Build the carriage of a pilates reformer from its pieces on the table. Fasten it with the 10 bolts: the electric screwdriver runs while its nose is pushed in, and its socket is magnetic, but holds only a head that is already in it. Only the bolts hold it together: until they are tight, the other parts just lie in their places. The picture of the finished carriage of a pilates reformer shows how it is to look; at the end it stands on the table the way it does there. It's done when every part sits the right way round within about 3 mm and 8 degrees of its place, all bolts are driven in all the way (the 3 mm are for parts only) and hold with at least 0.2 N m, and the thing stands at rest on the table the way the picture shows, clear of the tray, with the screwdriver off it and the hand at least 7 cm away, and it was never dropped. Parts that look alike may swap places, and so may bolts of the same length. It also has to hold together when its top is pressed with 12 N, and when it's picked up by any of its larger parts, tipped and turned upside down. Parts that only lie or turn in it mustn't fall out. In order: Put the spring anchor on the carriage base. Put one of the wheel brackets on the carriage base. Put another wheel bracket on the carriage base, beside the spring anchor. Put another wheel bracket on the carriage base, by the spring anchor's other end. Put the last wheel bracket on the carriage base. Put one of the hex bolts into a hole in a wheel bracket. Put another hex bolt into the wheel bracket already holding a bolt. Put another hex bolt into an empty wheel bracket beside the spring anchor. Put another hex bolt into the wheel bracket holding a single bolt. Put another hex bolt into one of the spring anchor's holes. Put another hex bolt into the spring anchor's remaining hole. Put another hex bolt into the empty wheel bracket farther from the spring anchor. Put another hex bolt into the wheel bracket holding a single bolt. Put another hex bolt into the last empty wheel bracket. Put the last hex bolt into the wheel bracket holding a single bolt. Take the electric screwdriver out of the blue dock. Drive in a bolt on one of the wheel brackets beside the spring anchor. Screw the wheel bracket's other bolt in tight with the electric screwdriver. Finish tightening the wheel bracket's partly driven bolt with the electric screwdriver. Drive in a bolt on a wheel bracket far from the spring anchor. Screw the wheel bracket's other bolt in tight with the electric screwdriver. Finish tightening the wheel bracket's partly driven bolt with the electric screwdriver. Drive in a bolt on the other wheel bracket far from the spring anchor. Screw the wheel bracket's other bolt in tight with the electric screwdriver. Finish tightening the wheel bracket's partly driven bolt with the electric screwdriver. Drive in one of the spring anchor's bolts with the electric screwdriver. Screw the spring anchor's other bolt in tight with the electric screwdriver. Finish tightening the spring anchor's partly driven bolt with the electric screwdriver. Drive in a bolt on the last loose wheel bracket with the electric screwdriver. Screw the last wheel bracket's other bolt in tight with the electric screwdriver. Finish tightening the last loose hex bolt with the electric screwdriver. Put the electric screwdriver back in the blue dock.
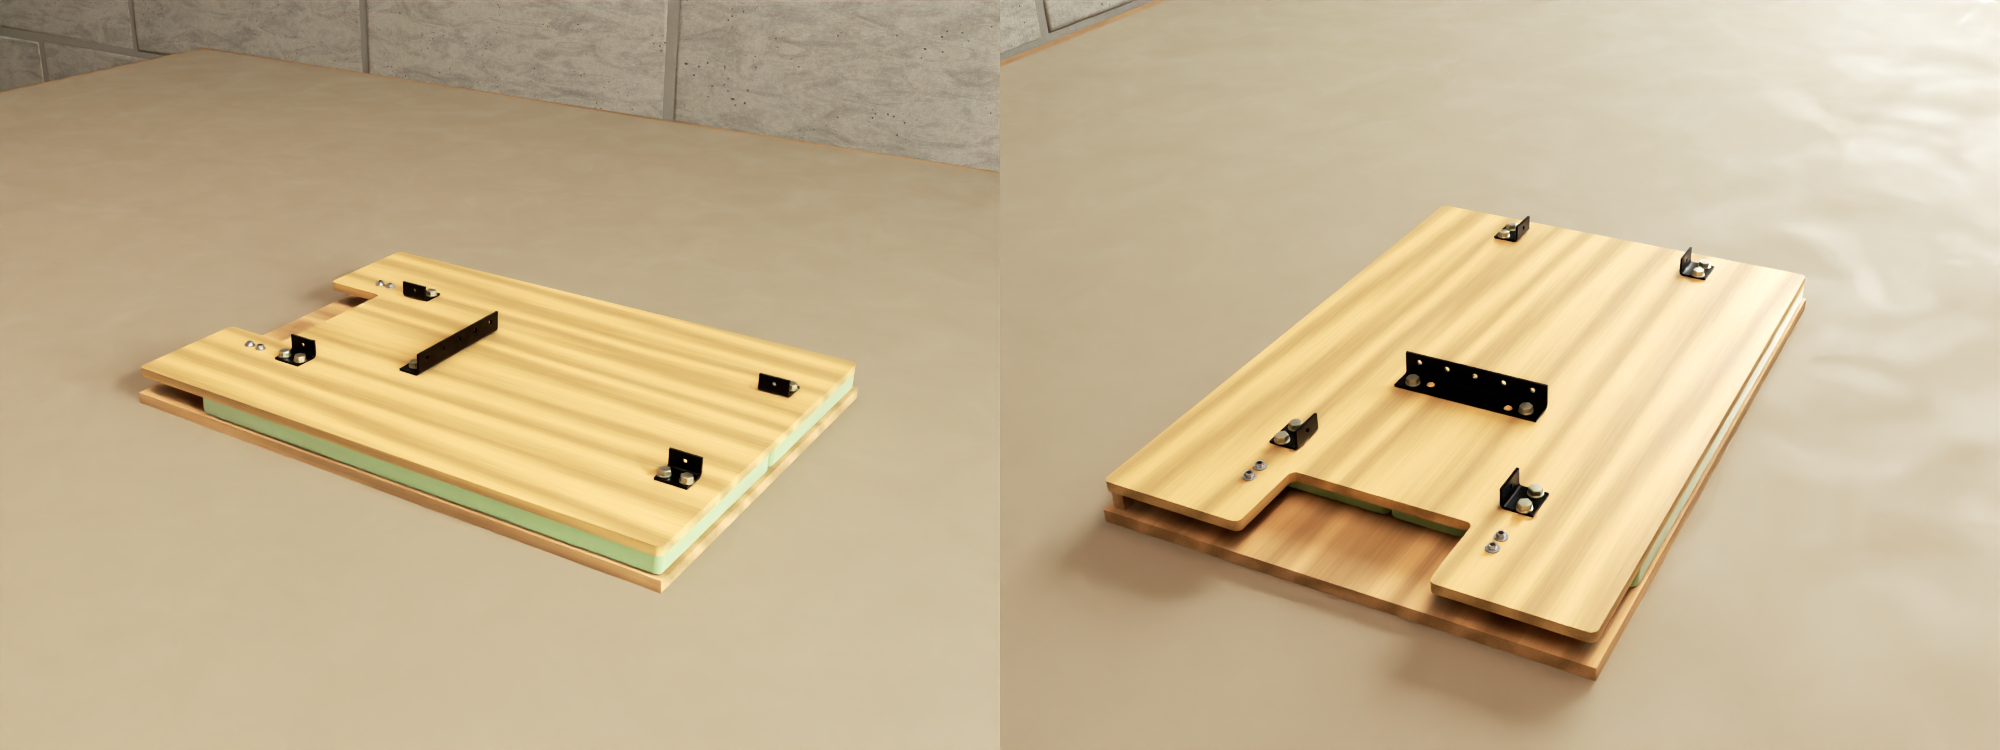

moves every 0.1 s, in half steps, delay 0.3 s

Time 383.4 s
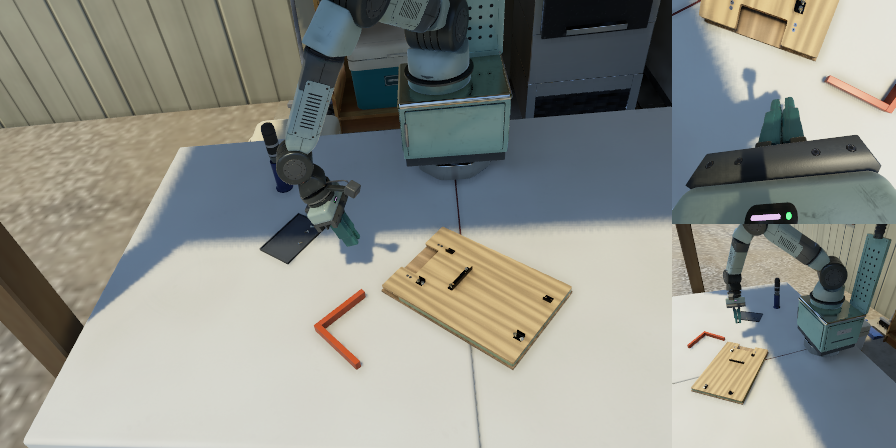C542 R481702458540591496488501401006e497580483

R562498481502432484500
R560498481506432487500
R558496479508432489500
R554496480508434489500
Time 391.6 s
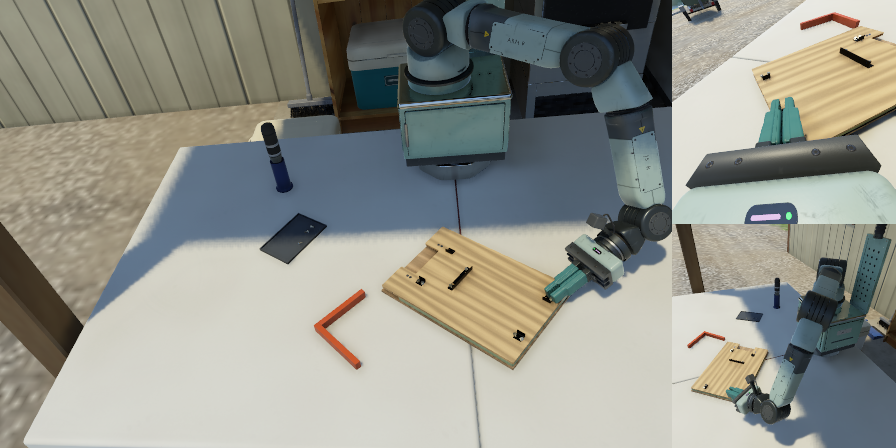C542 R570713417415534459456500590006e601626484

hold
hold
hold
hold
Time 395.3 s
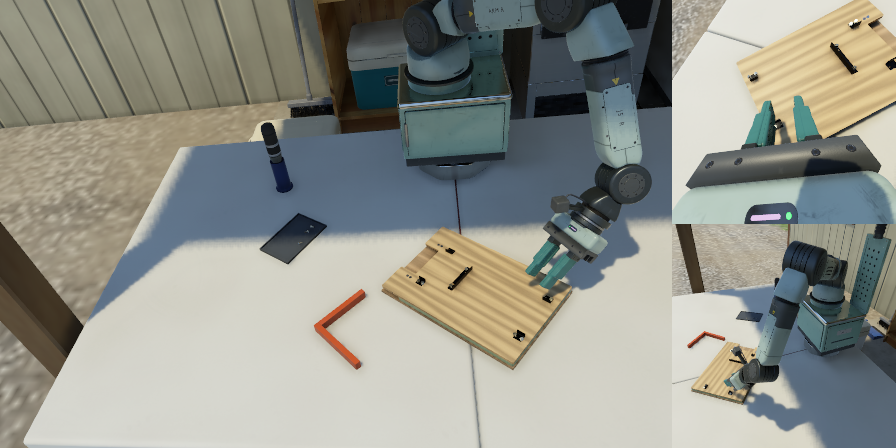C542 R563705422437572470456499590028e587595479

R417494542516500474500
R417496542514502478500
R414500543511502479500
R410502543511500483500
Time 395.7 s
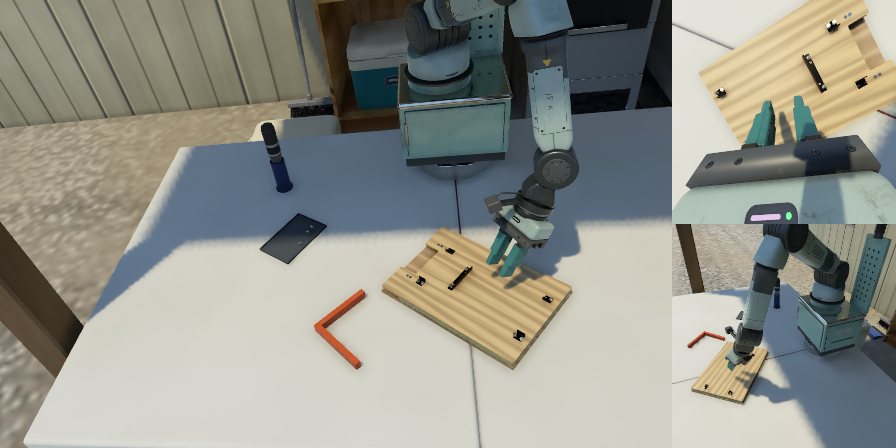C542 R543703432462591484456497590028e559576477

R413502541510500485500
R414500543508500487500
R414500543508500489500
R413504541508498489500
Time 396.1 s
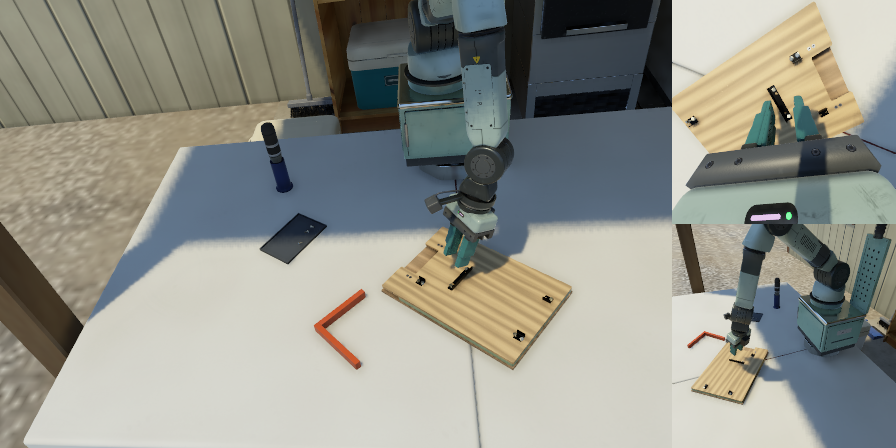C542 R524704442474596491455496589028e537571477

R413502539506498489500
R413500541505500491500
R412500543507500491500
R410502545507498491500
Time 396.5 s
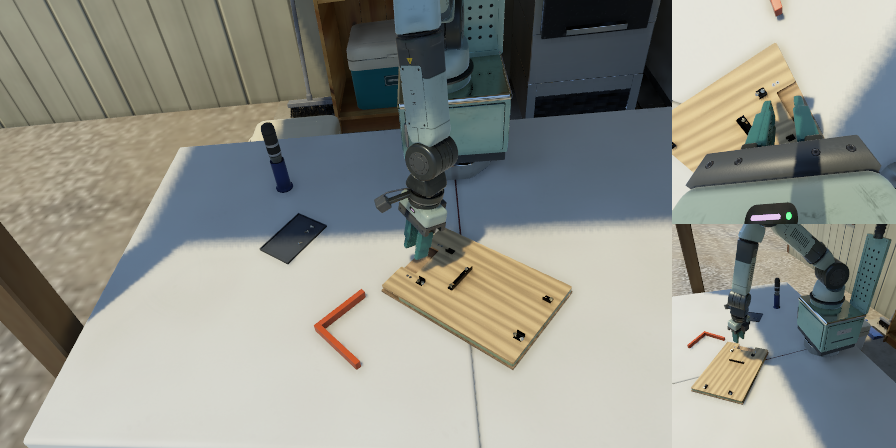C542 R507704450482598496454495589028e521570480

R412502543505498493500
R410502543505498495500
R404504546505498495500
R406506546505498495500
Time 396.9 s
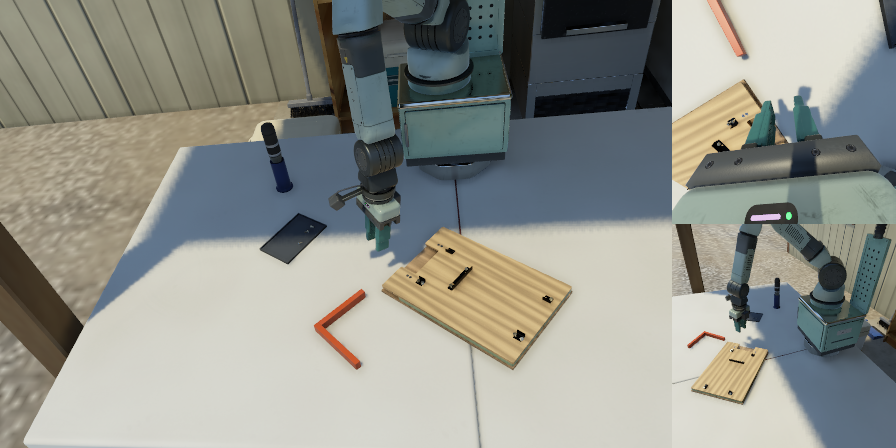C542 R488704459489599500453494588028e499570490

R406508544505498495500
R409508540505496495500
R411510541
R408516542503498496500
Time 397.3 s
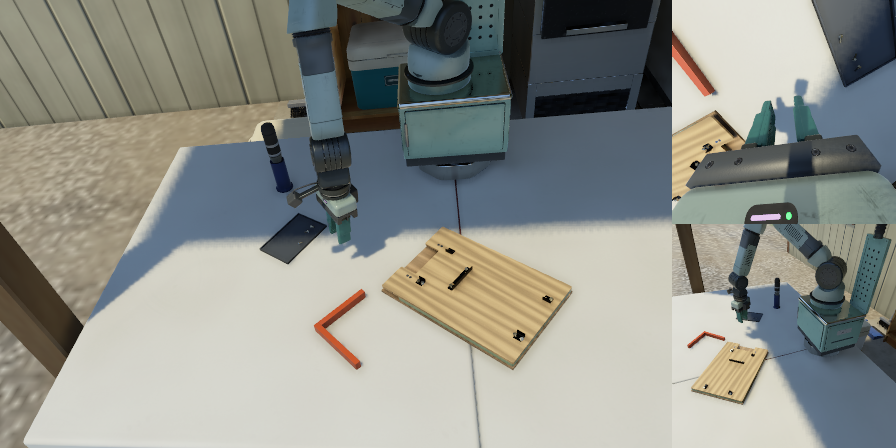C542 R467705469493600504451493587028e480574503

R415528541503496496500
R421538540502496498500
R450538525502498500500
R481532507
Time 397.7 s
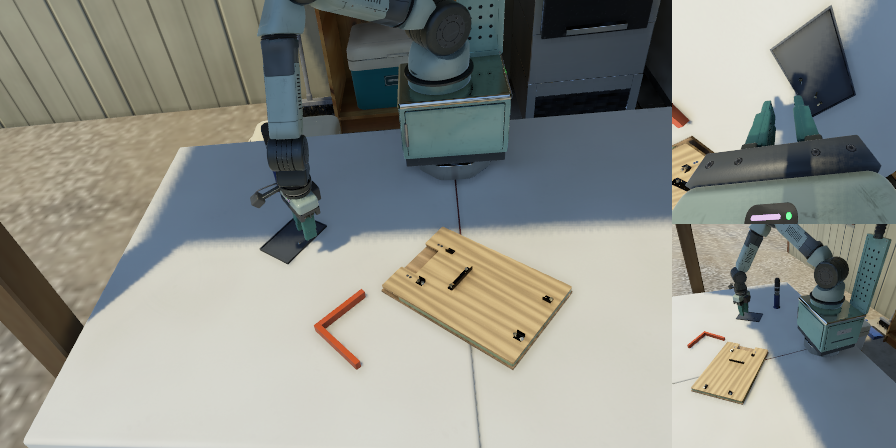C542 R447708479496600507449492586028e467580515

R498518500
hold
hold
hold
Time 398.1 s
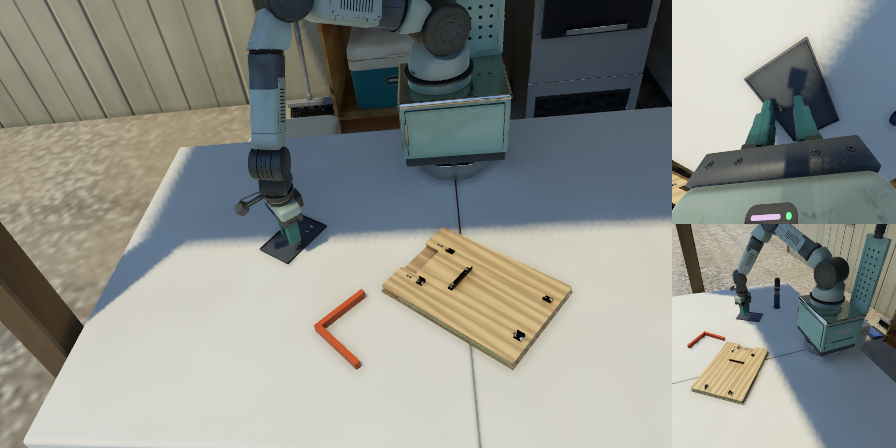C542 R438716483497600508448492585028e460589519

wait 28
R500500500502500500496
R502502498502500502500
R505506495501500504500
R505506495503500505496
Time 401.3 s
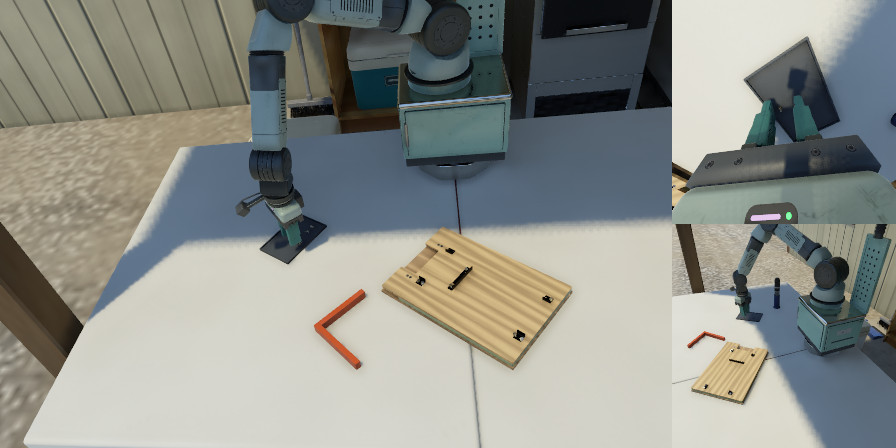C542 R439716483496600508448492585028e460589519

R503508494
R500510498502500502496
R500510498
R502510498500500500496
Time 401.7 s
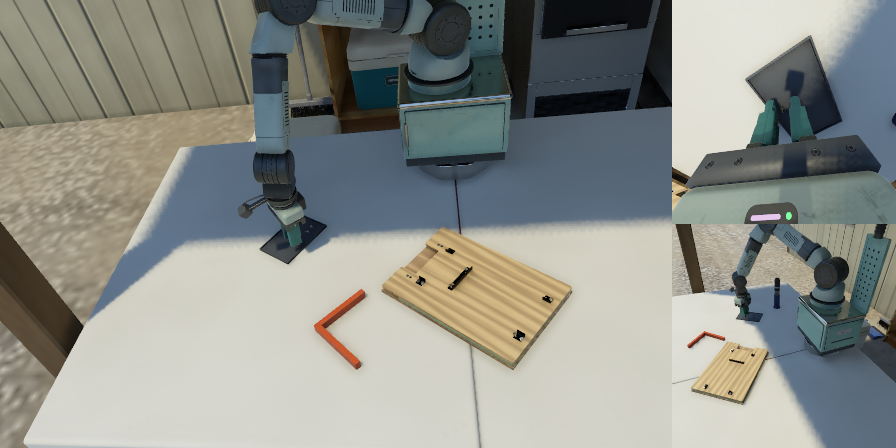C542 R439717482494599510448488585020e462589515

R500510500
R500508500
R500508500
R500508500
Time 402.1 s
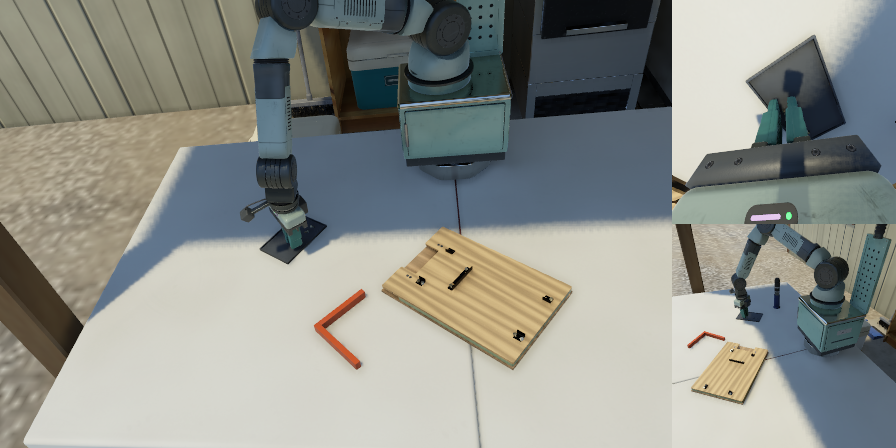C542 R440719482493599510448488585012e462591514

R500506500
R500506500500500500503
R500504500500500500503
R500502500500500500503
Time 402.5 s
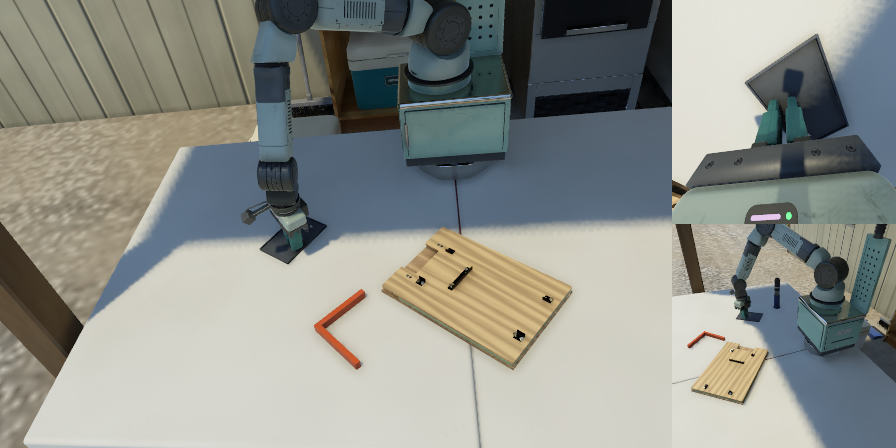C542 R440721482493599510448488585012e462592513

R502502498500500500496
hold
hold
R500502498500500500505
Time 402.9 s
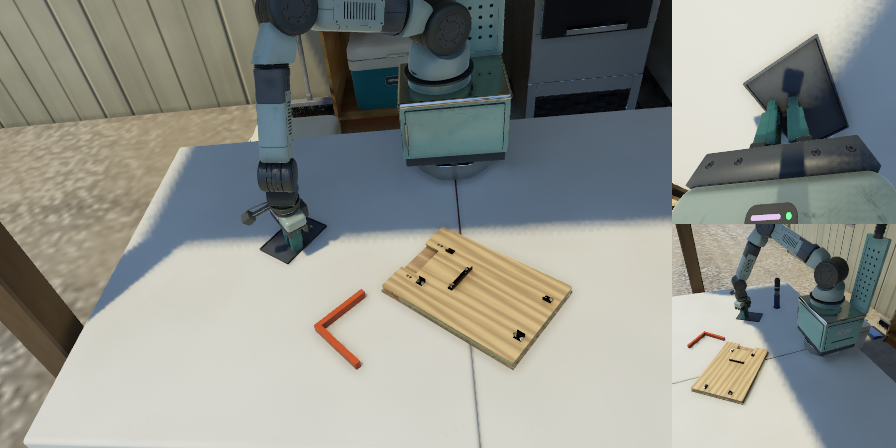C542 R439721482493599510448488585015e461592513

R500502500500500500505
R500502502500500500505
R500502502500500500505
hold
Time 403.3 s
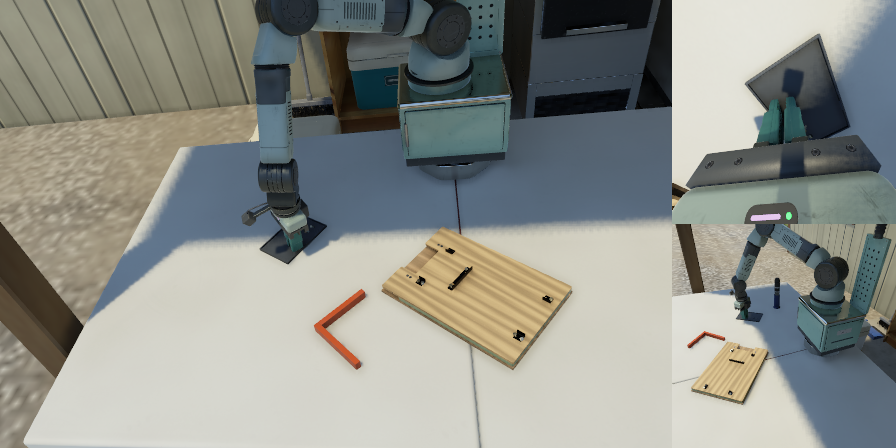C542 R440721482493599510448488585009e462593513

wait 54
R500498500
R500488500
R502474500
R504460501
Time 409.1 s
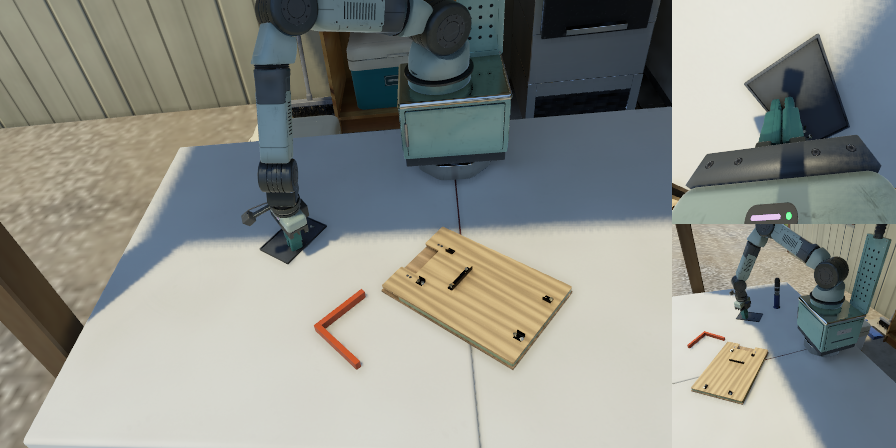C542 R440721482493599510448488585006e462592513

R511452496498498500500
R535448483493494503500
R559452473491488509500
R575462463488480514500
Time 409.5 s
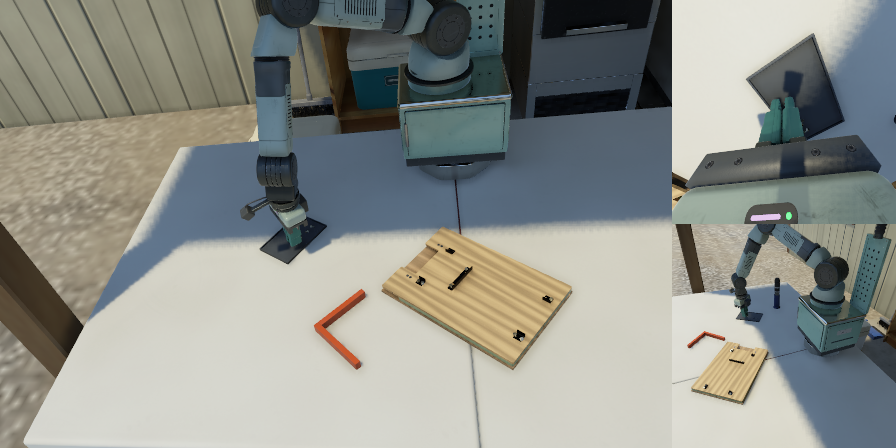C542 R440716482493599510448488585006e463588514

R575474463487478516500
R553486474490484511500
R531494485493492505500e546482467
R522498491495494503500e537490471
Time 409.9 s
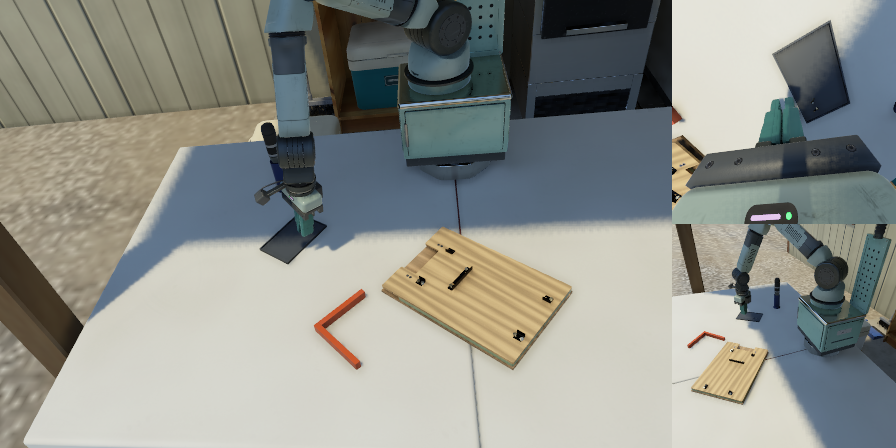C542 R453705475484599501440490579006e479572505

R519498493495494503500e544492466
R523504494495494503500
R521504495497494504500
R520494491497494504500e616512419
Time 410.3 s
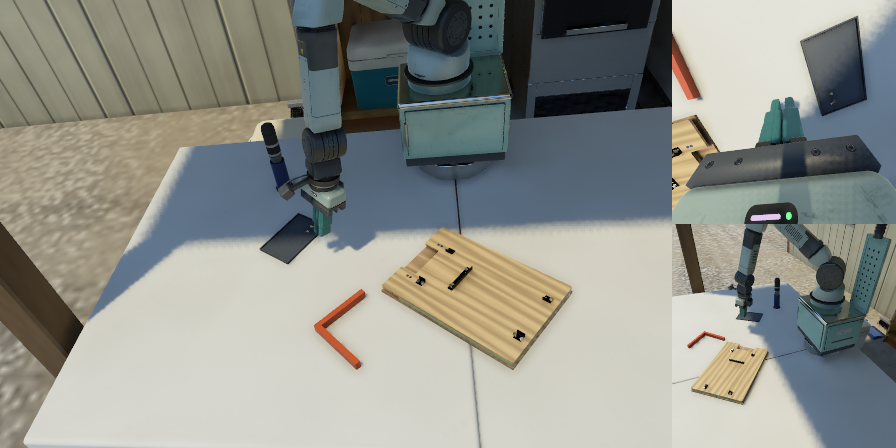C542 R460704472480598495435491575006e487570500

R518492489495496505500
R522492487495494505500
R542496478491488509500e589516461
R566496464484480514500
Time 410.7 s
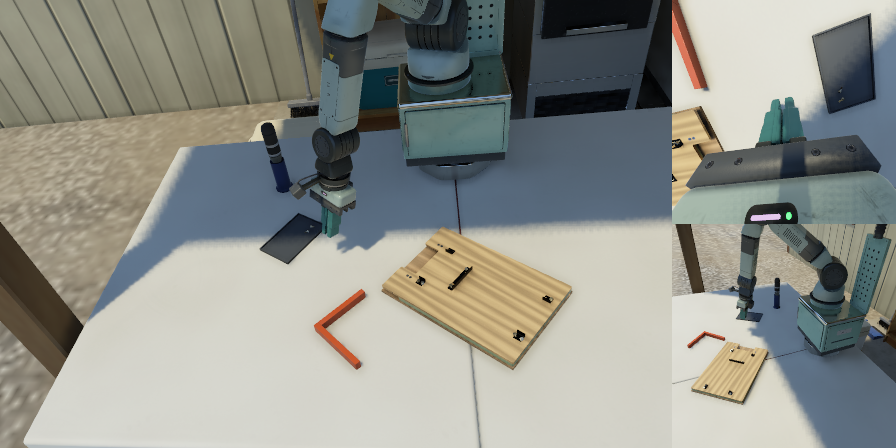C542 R466703470478597490431492572006e512572482

R577494457479476517500
R586494455475474516500
R583494446475474516500
R575496433475474514500e606542498
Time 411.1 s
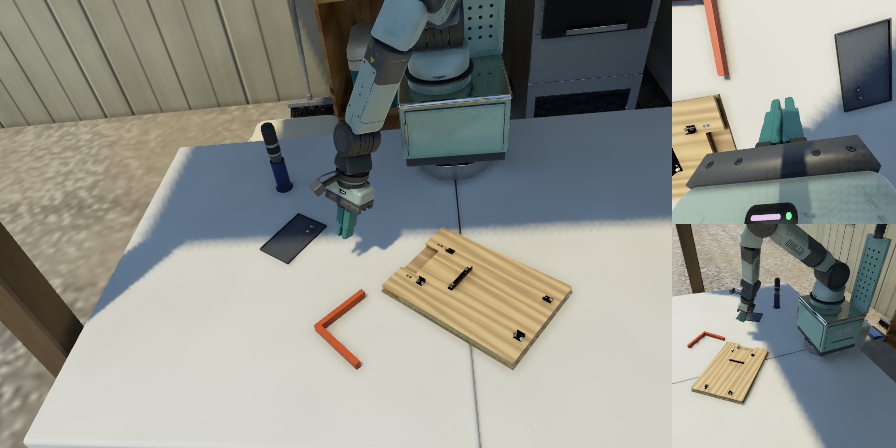C542 R474703465473594481426492567006e529575475

R576498427474474512500
R578496429472476510500
R583494438472476508500
R589492449472474508500
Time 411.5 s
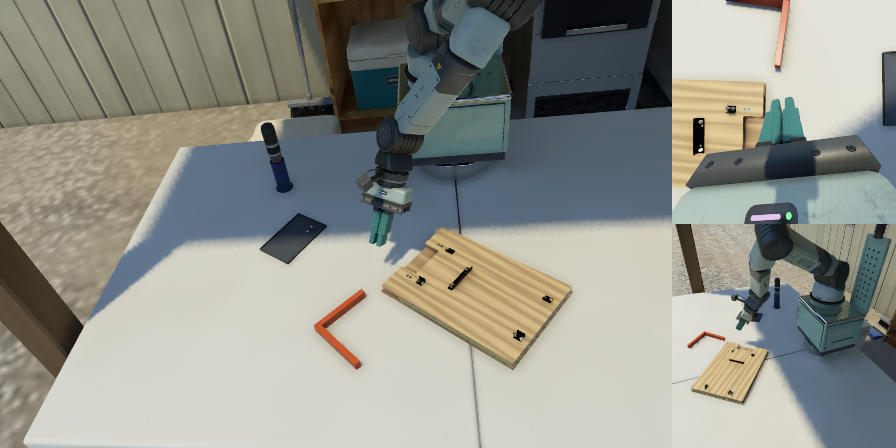C542 R494701451468584456414494550006e564587472

R596492458472474508500
R598496467473476506500
R603500476471476506500e593564543
R607502486469474503500
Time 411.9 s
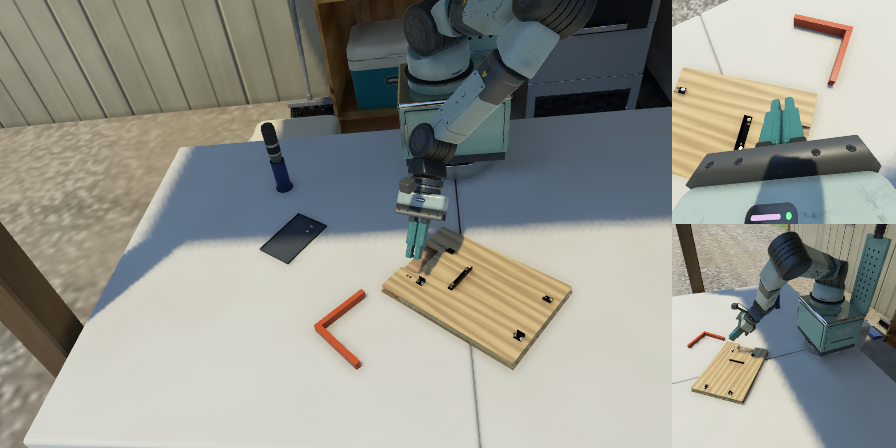C542 R511700439473572436407496536006e579594475

R605504488469476503500
R604506482469476501500
R595516474474478500500
R588530469478482501500
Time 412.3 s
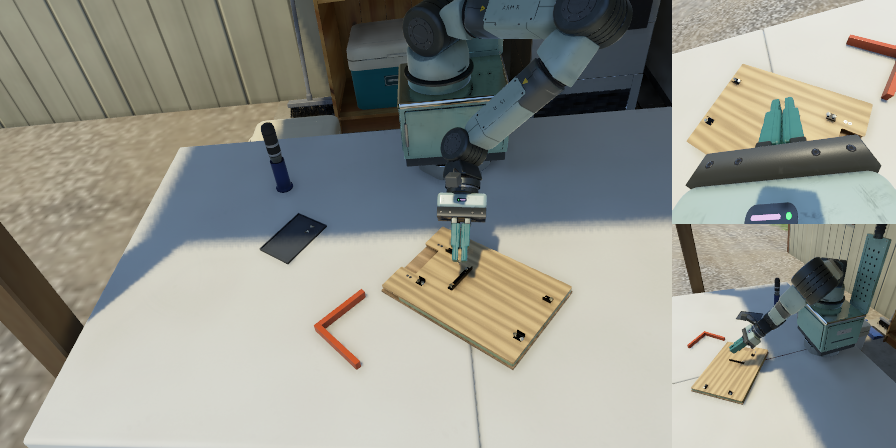C542 R536699433486553416401498516006e602610487

R565538476484488500500
R528536490492494499500
R507528497
R500512500
